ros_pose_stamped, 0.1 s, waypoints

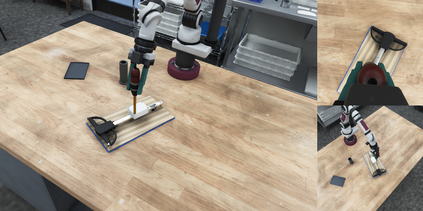R 474 7 939, 36 1 -93, 1 -100 0, 32. Camera 1030 378 1448, -68 -33 -66, -50 86 8
pose: {position: {x: 0.4742, y: 0.0070, z: 0.9392}, orientation: {x: -0.983, y: -0.004, z: -0.182, w: 0.002}}
gripper: {position: 0.0324}

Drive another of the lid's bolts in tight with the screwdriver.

pose: {position: {x: 0.4738, y: 0.0070, z: 0.9381}, orientation: {x: -0.984, y: -0.013, z: -0.178, w: 0.003}}
gripper: {position: 0.0224}
